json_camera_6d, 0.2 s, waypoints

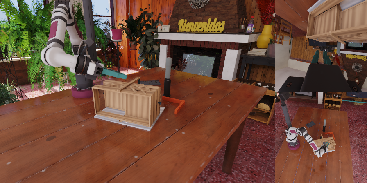R -59 -62 639, 85 20 49, -41 -33 85, 14. Camera 395, -1 -93 -36
{"arm": {"position": [-0.059, -0.062, 0.639], "rotation": [-0.329, 0.924, 0.195, -0.410, -0.326, 0.852], "gripper": 0.014}}

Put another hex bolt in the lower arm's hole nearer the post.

{"arm": {"position": [-0.029, -0.108, 0.713], "rotation": [-0.299, 0.952, -0.056, -0.607, -0.145, 0.782], "gripper": 0.011}}
